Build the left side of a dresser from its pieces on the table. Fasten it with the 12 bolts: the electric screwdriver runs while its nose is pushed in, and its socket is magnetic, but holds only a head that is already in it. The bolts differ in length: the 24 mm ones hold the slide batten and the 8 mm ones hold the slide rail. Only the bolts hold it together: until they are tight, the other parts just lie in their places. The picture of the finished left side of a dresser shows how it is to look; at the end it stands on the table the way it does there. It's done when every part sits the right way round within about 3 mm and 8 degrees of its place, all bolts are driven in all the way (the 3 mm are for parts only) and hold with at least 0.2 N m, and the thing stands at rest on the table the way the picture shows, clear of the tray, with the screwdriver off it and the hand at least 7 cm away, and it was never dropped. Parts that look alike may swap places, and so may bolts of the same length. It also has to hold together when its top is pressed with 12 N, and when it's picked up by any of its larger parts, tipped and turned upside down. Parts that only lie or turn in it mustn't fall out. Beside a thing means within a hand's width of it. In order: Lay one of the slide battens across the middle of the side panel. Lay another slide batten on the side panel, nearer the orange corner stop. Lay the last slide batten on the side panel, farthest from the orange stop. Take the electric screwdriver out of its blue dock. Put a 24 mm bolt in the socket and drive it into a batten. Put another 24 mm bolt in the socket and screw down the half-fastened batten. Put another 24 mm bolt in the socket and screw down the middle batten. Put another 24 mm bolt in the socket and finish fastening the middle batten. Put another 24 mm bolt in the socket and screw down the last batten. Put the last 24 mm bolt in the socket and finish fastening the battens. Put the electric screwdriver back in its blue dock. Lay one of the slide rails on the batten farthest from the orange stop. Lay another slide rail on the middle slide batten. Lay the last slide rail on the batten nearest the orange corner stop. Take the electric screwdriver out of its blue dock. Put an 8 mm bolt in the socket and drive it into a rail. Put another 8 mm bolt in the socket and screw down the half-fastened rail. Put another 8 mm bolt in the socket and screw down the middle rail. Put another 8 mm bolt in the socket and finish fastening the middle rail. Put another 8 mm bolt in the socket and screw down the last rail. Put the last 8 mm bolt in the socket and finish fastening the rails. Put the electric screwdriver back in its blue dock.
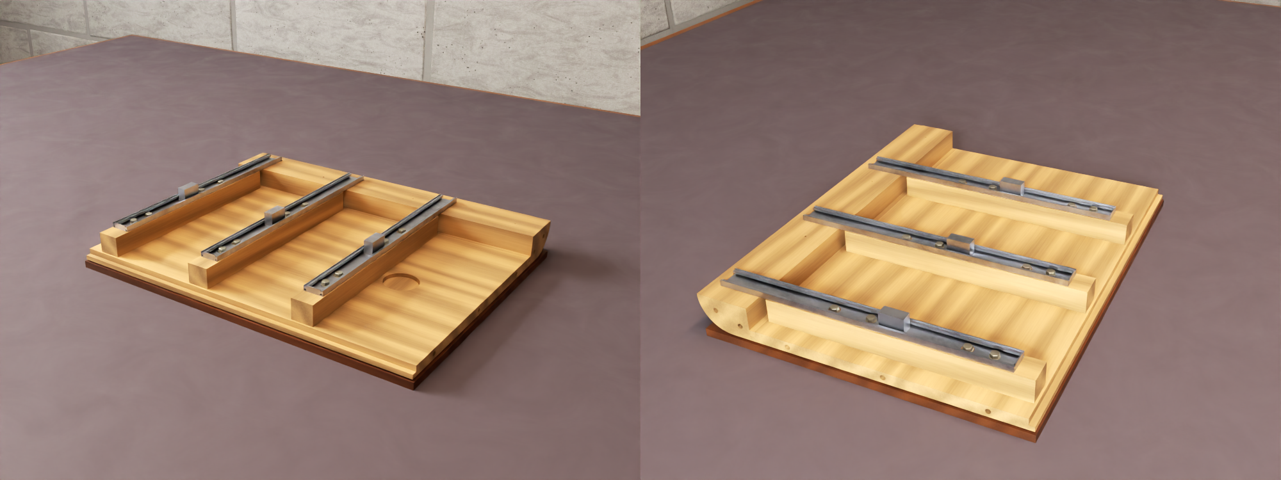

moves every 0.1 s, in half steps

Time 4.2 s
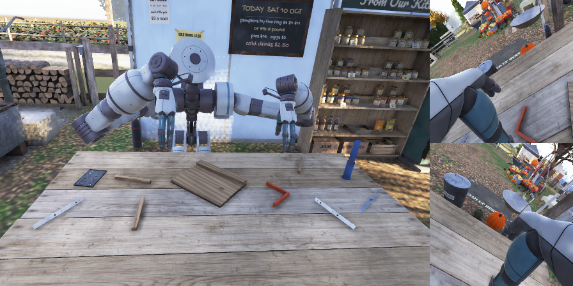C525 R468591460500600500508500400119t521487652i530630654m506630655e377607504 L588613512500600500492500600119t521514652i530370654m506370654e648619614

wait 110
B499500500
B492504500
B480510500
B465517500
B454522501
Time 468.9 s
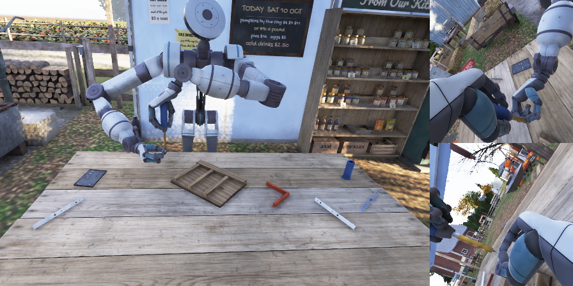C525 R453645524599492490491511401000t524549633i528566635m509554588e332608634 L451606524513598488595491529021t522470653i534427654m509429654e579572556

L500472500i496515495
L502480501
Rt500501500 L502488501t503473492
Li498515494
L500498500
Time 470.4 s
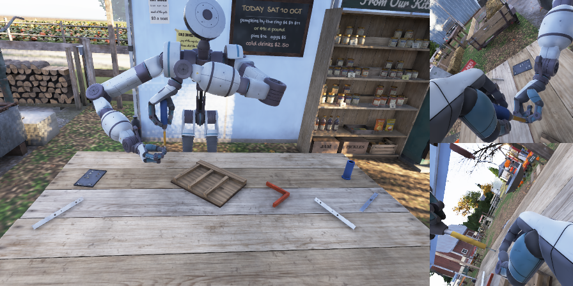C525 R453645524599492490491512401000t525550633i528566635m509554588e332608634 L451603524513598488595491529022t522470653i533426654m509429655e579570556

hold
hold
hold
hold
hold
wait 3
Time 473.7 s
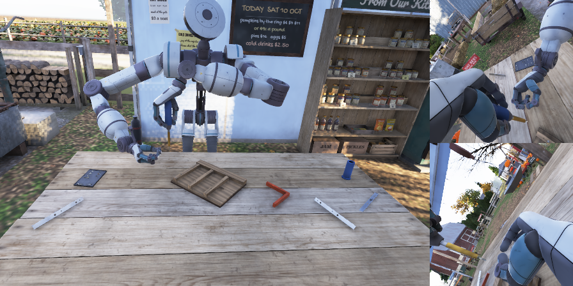C525 R445648525600497491491511401000t524544633i527572635m509554591e329601634 L457605525514598489592491539022t521470653i533426654m509429655e584571558

R453536494497500535500i500502500 L578540510500466500500
R454538492495498539500 L584540512499464497500
R454540492495498539500 L584540516499464497500
R453538494497498540500 L578540516501462498500
R450534495496498542500 L577540513500462500500e556518537
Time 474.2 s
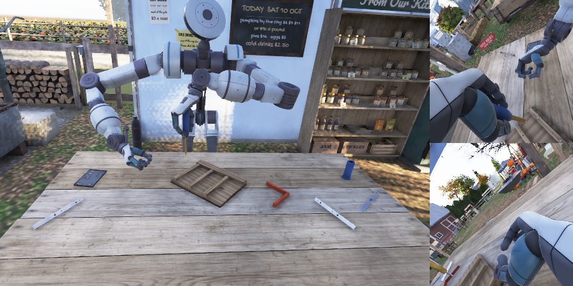C525 R433659523595529491490504401002t524542633i527574635m509554592e325591634 L478616529517598494575491566022t521470653i533426654m509429655e601577567

R442528494496500542500 L577542511501462498500
R435528496496500542500 L582546509499462497500
R426526496497500540500 L582548511501464498500
R419520493497502540500 L577540511500466500500e551518540
R415516492496502542500 L561536509501474498500
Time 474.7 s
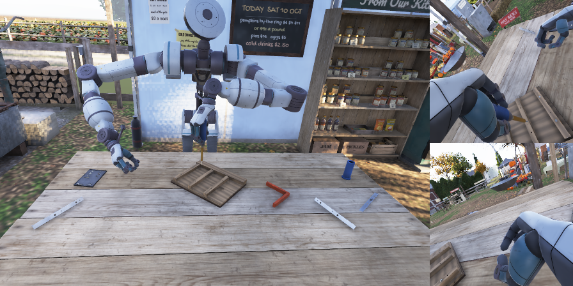C525 R414667521579560489490496401002t524542633i527574635m509554592e322579635 L498627532518598500550491586022t521470653i533426654m509429655e615582578

R418516495496502542500 L544538509499482497500
R415510496496502542500 L521534506499490497500
R411512501499502540500 L507534505
R408504500499502540500 L498526499
R405502501499504540500 L498520499m500510496
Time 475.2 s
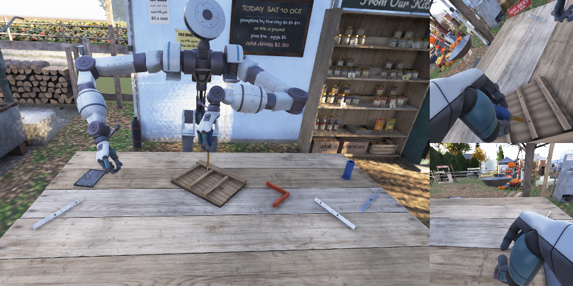C525 R393671520556582486490490401002t524542633i527574635m509554592e319567638 L504636533519598501542491590022t521470653i533426654m509429655e618587582

R402500504499504540500 L498510499
R400496503498504538500
R397496504498504538500 Li498514495
R395498505500506539500
R398498507500506537500
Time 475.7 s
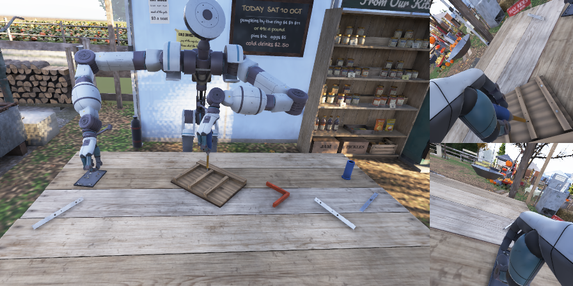C525 R366672521525595483491485402002t524542633i527574635m509554592e318560644 L504638533519598501542491590022t521470653i533426654m510428655e618588582

R406498508499504534500
R424508506499504530500
R445520504497504523500
R470526501499502513500 L500500500t502473492
R488526497
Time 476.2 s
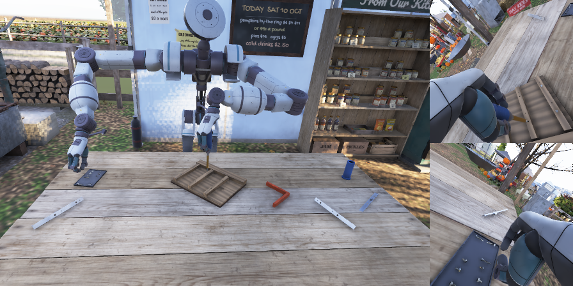C525 R345674522499598482492482402002t524542633i527574635m509554592e318558645 L504638533519598501542491590022t521470653i533426654m510428655e618588582

R499518497
hold
Lt503473492
hold
hold
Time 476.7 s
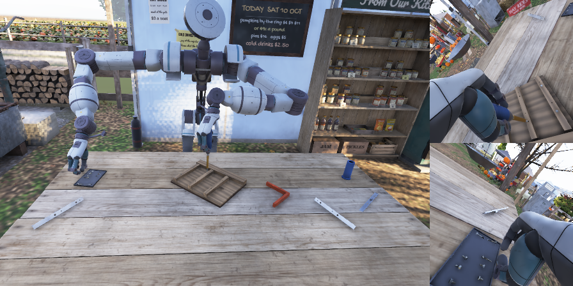C525 R344677521499598482492482402002t524542633i527574635m509554592e318559644 L504638533519598501542491590022t522470653i533426654m510429655e618588582

hold
hold
hold
hold
hold
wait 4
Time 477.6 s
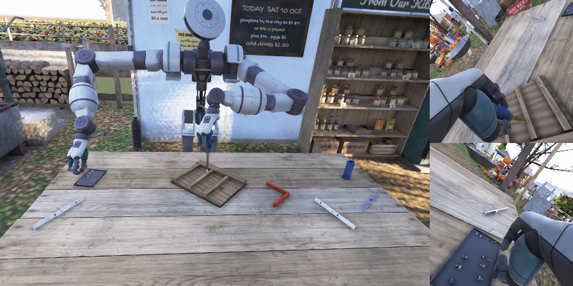C525 R344677521499598482492482402002t524542633i527574635m509554592e318559644 L504638533519598501542491590022t522470653i533426654m510429655e618588582

hold
hold
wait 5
Lm498510495
hold
L500500500
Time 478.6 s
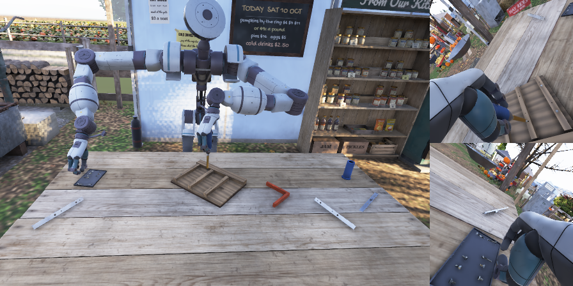C525 R344677521499598482492482402002t524542633i527574635m509554592e318559644 L504638533519598501542491590022t522470653i533426654m509429654e618588582

L500502500
L501504498t501474492m500510495
L501504498
L498506499e498496499
L497506501
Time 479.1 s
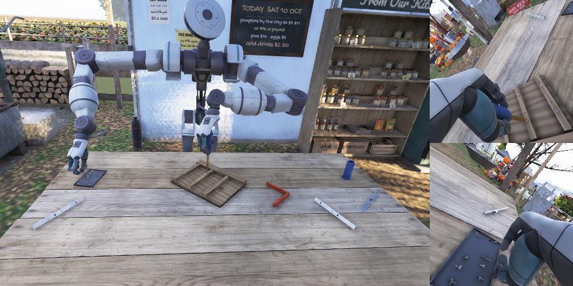C525 R344677521499598482492482402002t524542633i527574635m509554592e318559644 L504640533519598501542491590022t522470653i533426654m509429654e618588582

L497504501
L499506502
L500504500
L500504500
hold
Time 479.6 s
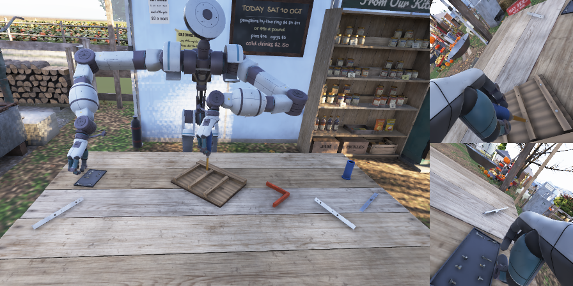C525 R344677521499598482492482402002t524542633i527574635m509554592e318559644 L504642533519598501542491590022t522470653i533426654m509429654e617589582

hold
hold
hold
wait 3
L501502498
L503506499
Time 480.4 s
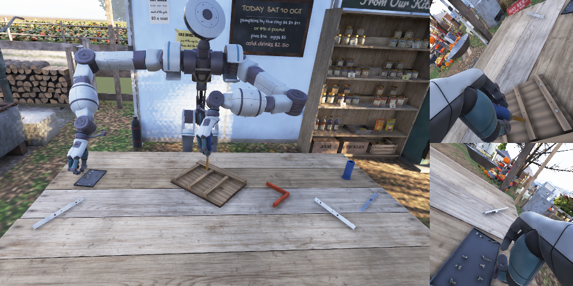C525 R344677521499598482492482402002t524542633i527574635m509554592e318559644 L504642533519598501542491590022t522470653i533426654m509429654e617589582

L502510501
L502510501
L502508501
L500508500
L501506498
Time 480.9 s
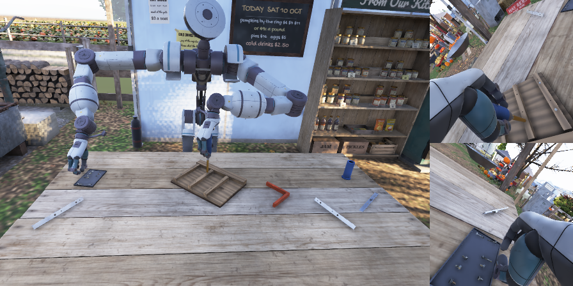C525 R344677521499598482492482402002t524542633i527574635m509554592e318559644 L504645533519598501542491590022t522470653i533426654m509429654e618591583

L501504498
L503504499m499510496
L502506501
L502506501
hold
L499506502
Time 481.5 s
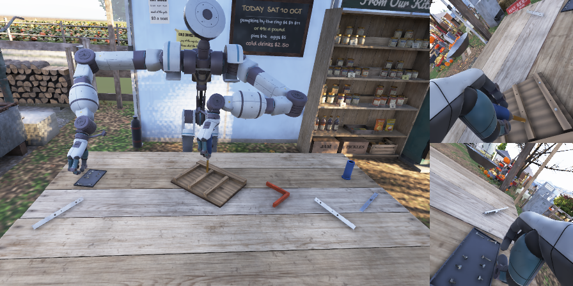C525 R344677521499598482492482402002t524542633i527574635m509554592e318559644 L504645533519598501542491590022t522470653i533426654m509429654e618591583

hold
hold
L498504499
hold
L499506497
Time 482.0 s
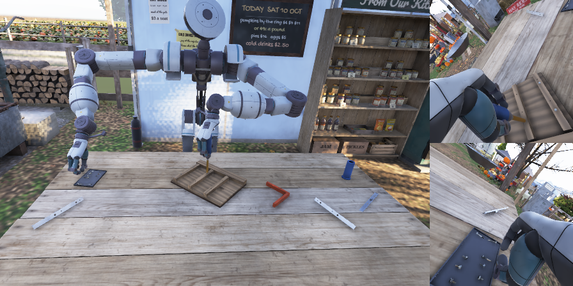C525 R344677521499598482492482402002t524542633i527574635m509554592e318559644 L504646533519598501542491590022t521470653i533426654m509429654e617591583

L501506496
hold
L502506501
hold
L501506503
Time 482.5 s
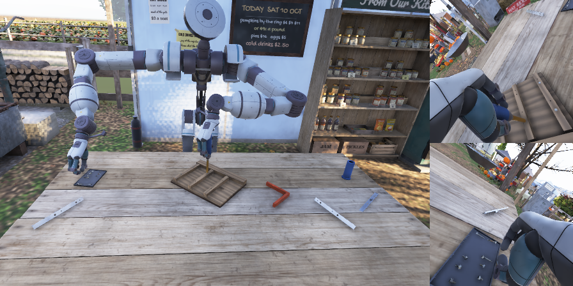C525 R344677521499598482492482402002t524542633i527574635m509554592e318559644 L504646533519598502542490590022t521470653i533427654m509429654e617591583

hold
hold
hold
hold
L502506501
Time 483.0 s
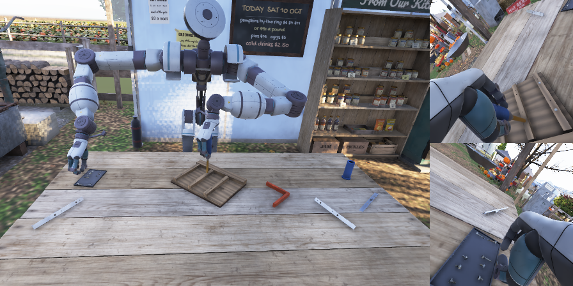C525 R344677521499598482492482402002t524542633i527574635m509554592e318559644 L504646533519598501542491590022t521470653i533427654m509429654e618591583

hold
hold
L500506500
hold
hold
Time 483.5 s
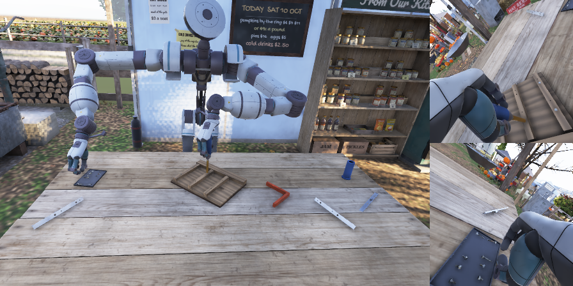C525 R344677521499598482492482402002t524542633i527574635m509554592e318559644 L504646533519598501542491590022t521470653i533427654m509429654e618591583

L502506501
hold
L501508503
L499508502
hold
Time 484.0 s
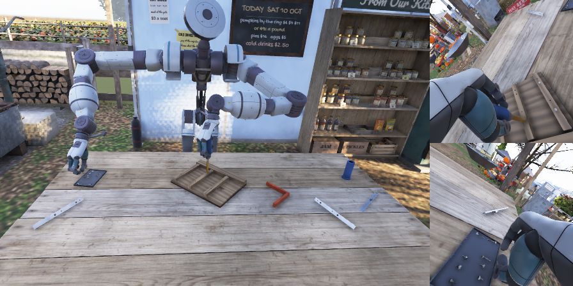C525 R344677521499598482492482402002t524542633i527574635m509554592e318559644 L504646533519598501542491590021t521470653i533427654m509429654e618592583

hold
hold
hold
hold
hold
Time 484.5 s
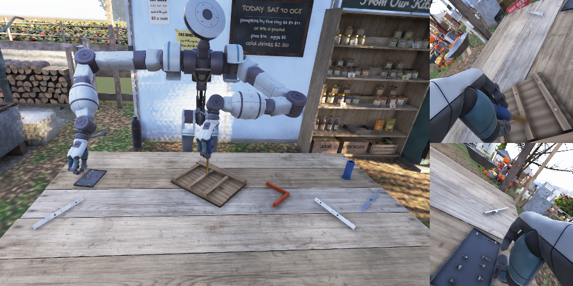C525 R344677521499598482492482402002t524542633i527574635m509554592e318559644 L504646533519598501542491590022t521470653i533427654m509429654e617592583

Lt503473493
L500508500
hold
hold
L501506503
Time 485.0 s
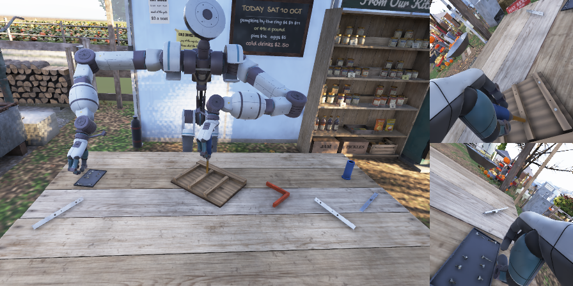C525 R344677521499598482492482402002t524542633i527574635m509554592e318559644 L504647533519598501542491590022t521470653i533427654m509429654e617592583

hold
L502508501
L500508500
hold
L500506500
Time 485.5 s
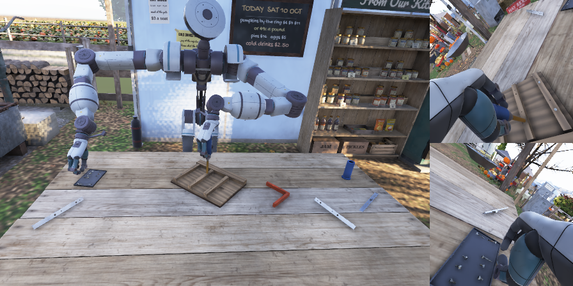C525 R344677521499598482492482402002t524542633i527574635m509554592e318559644 L504647533519598501542491590022t522470653i533427654m509429654e617592583

hold
hold
hold
hold
hold
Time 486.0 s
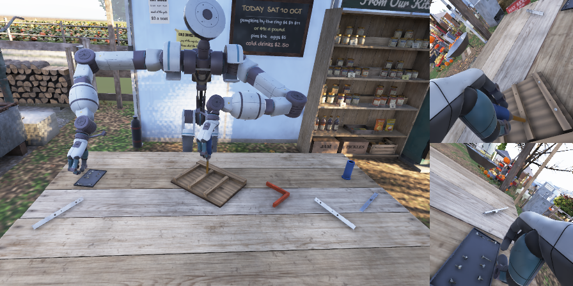C525 R344677521499598482492482402002t524542633i527574635m509554592e318559644 L504647533519598502542491590022t522470653i533427654m509429654e617592583

L501508503
hold
hold
L502508501
hold
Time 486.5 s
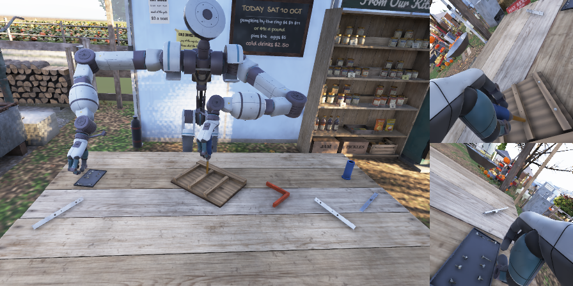C525 R344677521499598482492482402002t524542633i527574635m509554592e318559644 L504647533519598501542491590022t522470653i533427654m509429654e618592584

hold
hold
hold
hold
L497508501500500500500t495474492i498516494m500507496
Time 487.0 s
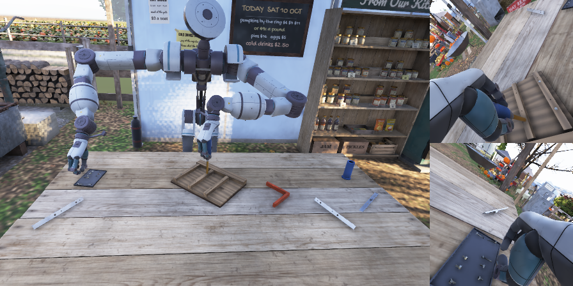C525 R344677521499598482492482402002t524542633i527574635m509554592e318559644 L505647533519598502541491591021t529470653i533425655m509431654e618592584

Lt492474492m500506497
L497508501t489475492i498518493m500503498
Li497517494
Li497516494m500506497
hold
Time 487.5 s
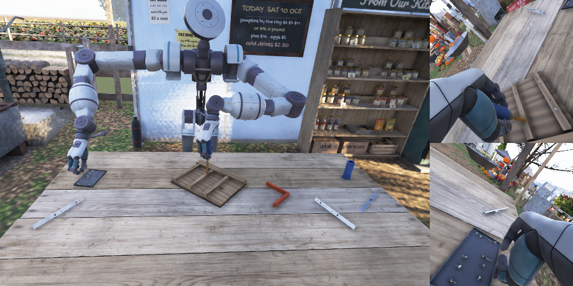C525 R344677521499598482492482402002t524542633i527574635m509554592e318559644 L504648533519598502541490591021t523470653i534426654m509430654e617592584

Li497515494
hold
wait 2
Lt497473492
hold
hold
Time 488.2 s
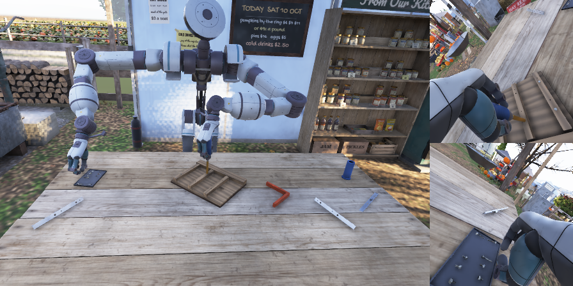C525 R344677521499598482492482402002t524542633i527574635m509554592e318559644 L504648533519598502541491591021t523470653i534426654m509430654e617592584

Lt497473492
hold
hold
Lm499507498
Lt497473492
hold
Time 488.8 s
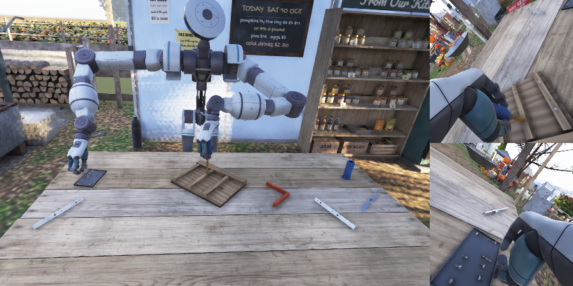C525 R344677521499598482492482402002t524542633i527574635m509554592e318559644 L504648533519598502541491591021t522470653i534426654m509430654e617592584

L500504500500498500500
L500502500500492500500
L500498500500490500500e494498493
L500494500498490499500m500507497
L500494500499488497500i497514495
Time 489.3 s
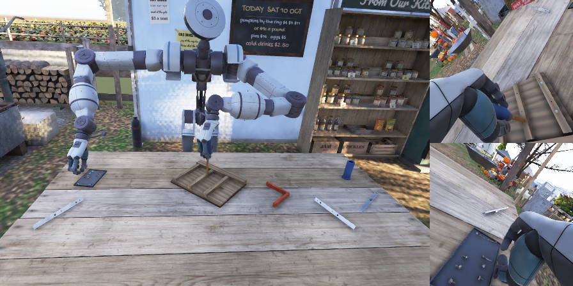C525 R344677521499598482492482402002t524542633i527574635m509554592e318559644 L504647533518598503536491593021t521470653i534427654m509430654e617592583

L501492498499486497500
hold
L498490499500502500500
L499494502500512500500
L499496502500518500500t500474492
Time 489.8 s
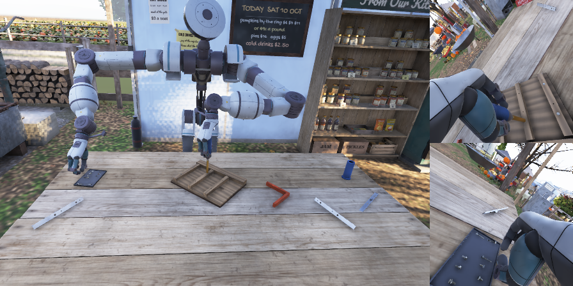C525 R344677521499598482492482402002t524542633i527574635m509554592e318559644 L504646533519598504532490594021t520470653i533427654m509429654e616592582

hold
L500496500500498500500t501473492
L500494500500490500500
L499492502500492500500
L501492503500496500500
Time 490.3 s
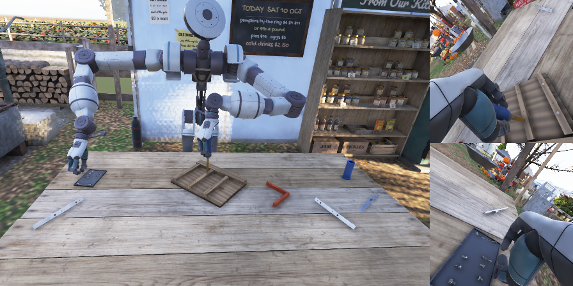C525 R344677521499598482492482402002t524542633i527574635m509554592e318559644 L504645533519598503534491594021t520470653i533427654m509429654e616592582

L501492503
L500492500
hold
L498498499t502473492
hold
